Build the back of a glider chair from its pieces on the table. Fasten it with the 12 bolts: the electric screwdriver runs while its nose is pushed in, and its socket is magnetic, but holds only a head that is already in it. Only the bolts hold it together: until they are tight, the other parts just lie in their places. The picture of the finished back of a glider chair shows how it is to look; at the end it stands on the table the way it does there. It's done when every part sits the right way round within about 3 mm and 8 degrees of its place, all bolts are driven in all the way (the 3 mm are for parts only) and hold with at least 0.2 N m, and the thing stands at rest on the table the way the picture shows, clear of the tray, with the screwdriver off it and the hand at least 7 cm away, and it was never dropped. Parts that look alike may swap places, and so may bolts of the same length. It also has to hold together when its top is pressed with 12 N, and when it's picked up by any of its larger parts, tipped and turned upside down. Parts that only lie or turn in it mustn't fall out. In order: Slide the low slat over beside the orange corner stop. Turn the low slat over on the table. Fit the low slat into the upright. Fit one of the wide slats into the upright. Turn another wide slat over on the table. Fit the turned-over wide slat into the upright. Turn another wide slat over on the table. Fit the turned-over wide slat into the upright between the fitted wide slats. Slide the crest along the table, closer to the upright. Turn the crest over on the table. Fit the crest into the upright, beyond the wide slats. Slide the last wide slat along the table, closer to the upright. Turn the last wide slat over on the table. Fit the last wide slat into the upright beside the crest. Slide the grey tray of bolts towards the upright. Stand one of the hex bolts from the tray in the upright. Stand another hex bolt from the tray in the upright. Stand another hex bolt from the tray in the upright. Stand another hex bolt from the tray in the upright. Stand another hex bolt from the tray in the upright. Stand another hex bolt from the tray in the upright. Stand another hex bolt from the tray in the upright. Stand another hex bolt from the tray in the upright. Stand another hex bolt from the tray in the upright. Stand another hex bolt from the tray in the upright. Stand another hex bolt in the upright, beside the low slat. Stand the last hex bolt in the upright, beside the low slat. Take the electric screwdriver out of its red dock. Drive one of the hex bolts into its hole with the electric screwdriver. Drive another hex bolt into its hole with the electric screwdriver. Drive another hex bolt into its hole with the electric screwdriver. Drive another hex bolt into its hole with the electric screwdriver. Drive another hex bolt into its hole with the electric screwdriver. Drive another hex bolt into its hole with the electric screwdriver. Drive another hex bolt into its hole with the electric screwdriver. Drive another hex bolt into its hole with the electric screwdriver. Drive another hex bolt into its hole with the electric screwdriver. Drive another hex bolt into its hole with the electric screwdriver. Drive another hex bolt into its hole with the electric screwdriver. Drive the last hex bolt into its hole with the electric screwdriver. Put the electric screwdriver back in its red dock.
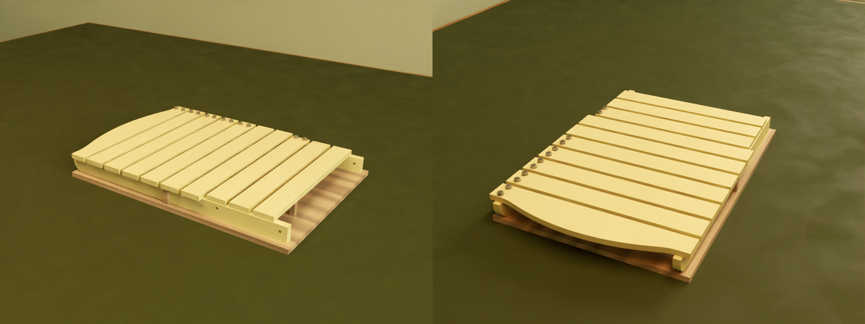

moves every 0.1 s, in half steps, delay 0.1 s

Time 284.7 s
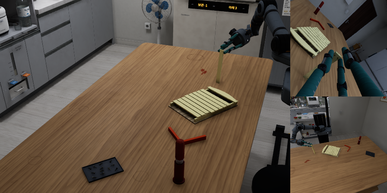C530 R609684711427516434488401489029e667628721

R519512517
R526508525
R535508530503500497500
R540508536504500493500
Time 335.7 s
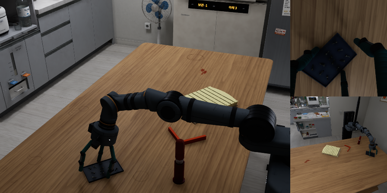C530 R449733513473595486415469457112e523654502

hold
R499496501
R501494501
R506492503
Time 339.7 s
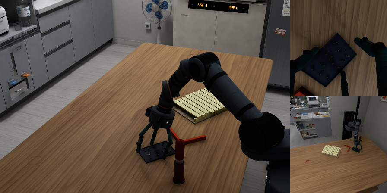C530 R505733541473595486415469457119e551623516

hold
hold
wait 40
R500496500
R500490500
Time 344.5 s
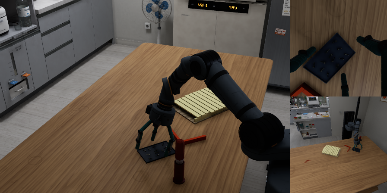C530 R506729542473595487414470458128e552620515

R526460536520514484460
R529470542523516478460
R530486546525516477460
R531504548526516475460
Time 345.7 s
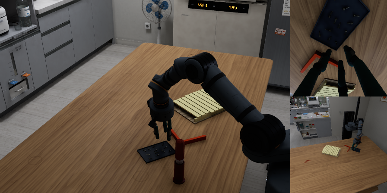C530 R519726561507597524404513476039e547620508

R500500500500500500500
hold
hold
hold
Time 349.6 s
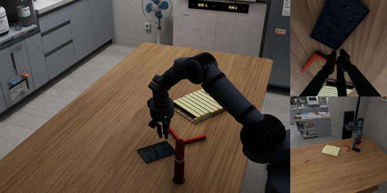C530 R519726561507597525404513476014e547620507

R496514484500498500495
R496518482
R496518482500498500500
R496516487500498500506
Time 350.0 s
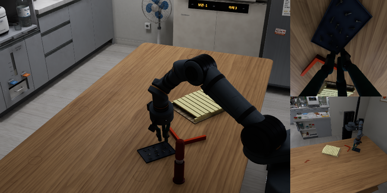C530 R519729558506597525404513475017e546621506

R499516493
R499514496
R499510499
R500506500
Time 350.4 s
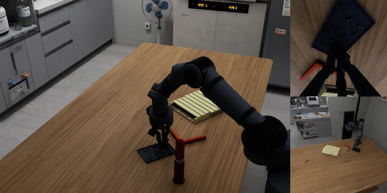C530 R518732556506597525404513475013e545623505

hold
hold
R501504501500500500496
hold
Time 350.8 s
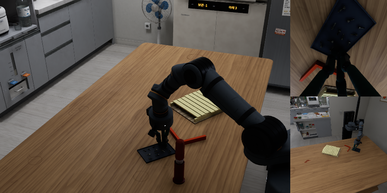C530 R518733556506597525404513475013e545623505

hold
R500502500500500500497
hold
hold
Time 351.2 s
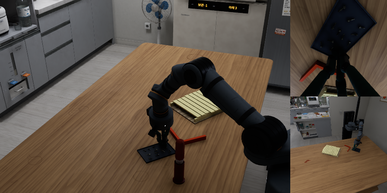C530 R518733556506597525404513475009e545623505

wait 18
R501500501
R501496501
R500486500
R499474499
R499460499
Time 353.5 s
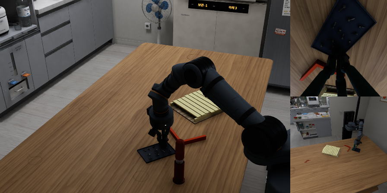C530 R518732556506597525404513475009e546622505

R499452501
R500454503
R501466501
R500482500
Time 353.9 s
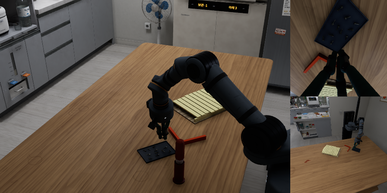C530 R518722556506597525404512474009e548616503

R500494500
hold
hold
hold
hold
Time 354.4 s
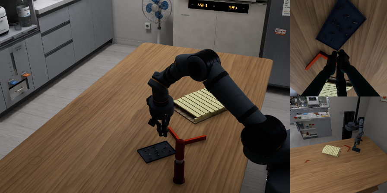C530 R518720556506597525404513475009e548615503

B500498500
B500491500
B499480500
B499466500
B500455500
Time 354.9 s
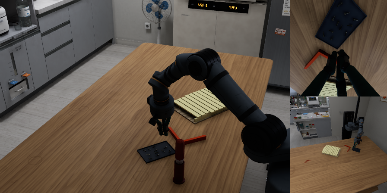C530 R520720559506596525404513474009e550615506

B500446500
B499440500
B499436500
B499436500
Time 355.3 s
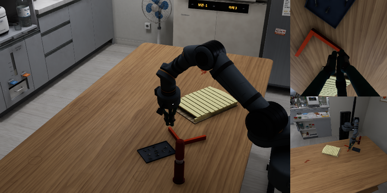C530 R528720580506597525404513475009e558615527

B499439500
B499445500
B499454500
B500464500
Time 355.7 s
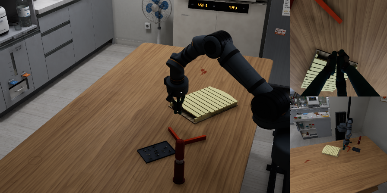C530 R539720605506597525404512475009e569615551

B500475500
B500488500
hold
hold
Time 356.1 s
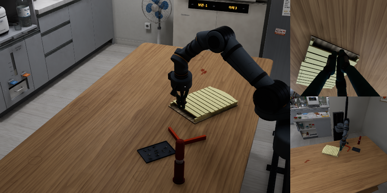C530 R543720616506597525404512475009e573615562

hold
hold
hold
hold
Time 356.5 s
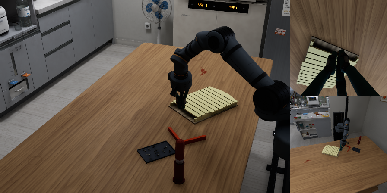C530 R543720615506597525404513474009e573615562

hold
hold
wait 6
R501500501
R506498503499494501500
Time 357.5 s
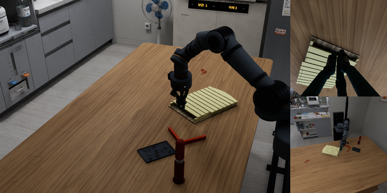C530 R543720615506597525404513475009e573615562

R514496506496488501500
R527494513493480501500
R535496519490472501500
R542500521489468500500
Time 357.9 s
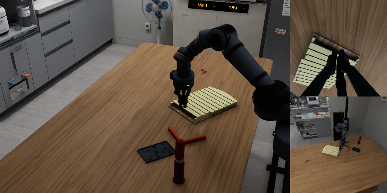C530 R546719616503597523407511466009e576613564

R542502521489466500500
R543502522489464500500
R543502522487464498500
R543504522487464498500
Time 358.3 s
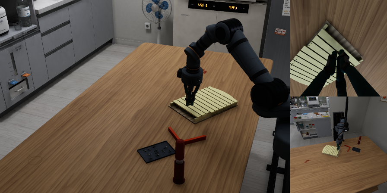C530 R555719621498599515418508443009e583609572

R543506522487464498500
R543504522489464497500
R543504522489466494500
R540506520489468494500
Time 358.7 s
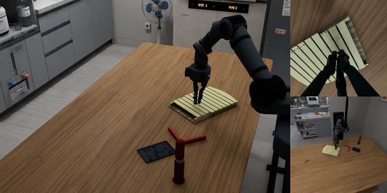C530 R564720626497600506437503422009e588609581

R538508517490470495500
R529510514494478497500
R520508509496486498500
R508506503
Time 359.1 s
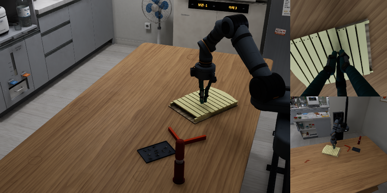C530 R572722630500600499455499411009e592611589

hold
R500500500
hold
hold
hold
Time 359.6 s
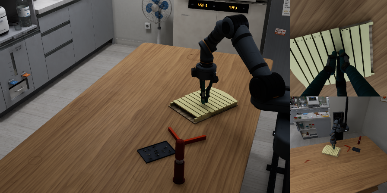C530 R574722630501600498457498410009e592611590

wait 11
R501502501
R503504503
R507506504
R510506505
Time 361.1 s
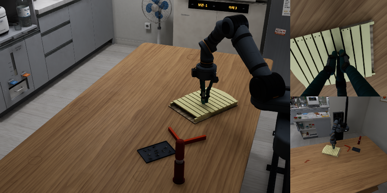C530 R574723631501600498457499410009e592611591

R508506503
R506506503
R503508503
R501508501
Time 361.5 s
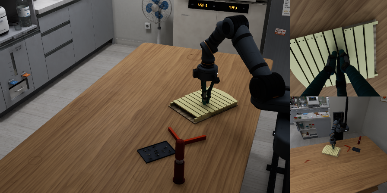C530 R575724631501600498457498410009e593612592

R500506500
R499506499
hold
hold
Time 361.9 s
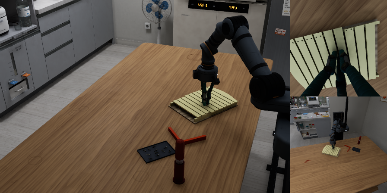C530 R575726631501600498457498410009e593613592

hold
R500502500500500500504
hold
hold
hold
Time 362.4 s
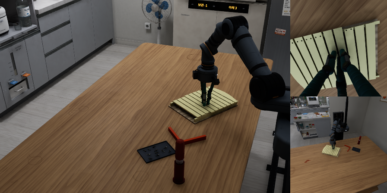C530 R575726631501600498457499410013e593613592

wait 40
R500498500
R500496500
R499492499
R496484496500498500500
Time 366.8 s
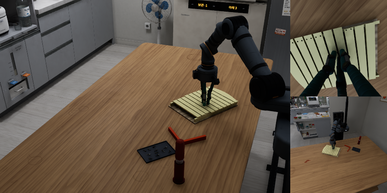C530 R575726631501600498457499410014e593613592

R488478487501496499500
R475476471503492500500
R459482451503490503500
R444488435504486504500
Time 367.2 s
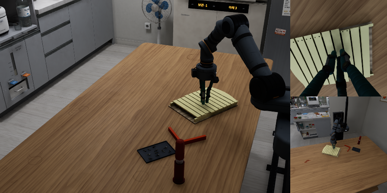C530 R573722628501600499460499408014e592610588

R434494425506484503500
R431496422506482503500
R433498420504482504500
R434500419503482506500
